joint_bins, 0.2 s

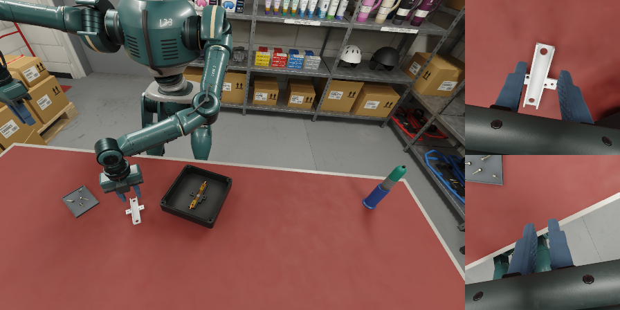R joints 123 66 -123 112 -79 83 57, 411 -322 256, 0 0 -100, -27 -96 -1, 14. L joints 65 2 -80 58 -116 84 -96, 516 -14 50, 0 0 -100, -47 88 0, 36. Torso joints 414. Base. Camera 900 328 677, -70 -2 -71, -7 100 5

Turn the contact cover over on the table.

128 128 128 128 128 128 128 34 124 125 126 119 126 121 125 84 128 128 128 128
